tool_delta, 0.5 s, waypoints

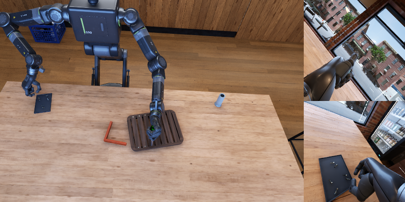R -686 1083 852, 17 98 -13, -61 0 -79, 3, tips 18 33 106, 18 60 108, 7 43 74, -10 40 66, -22 40 59. L 11 911 485, -73 -9 -68, -68 16 71, 0, tips 65 -95 79, 22 -36 71, 5 -33 68, -11 -28 62, -28 -39 73. Base. Camera 1881, 4 79 61, 100 -6 0

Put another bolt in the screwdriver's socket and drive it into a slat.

R501500499500500500501t500499500i500499500m500500500r500500500l500500500 L489501498500501499500t499499500i501498495m500496494r499497496l500500497 B500500500
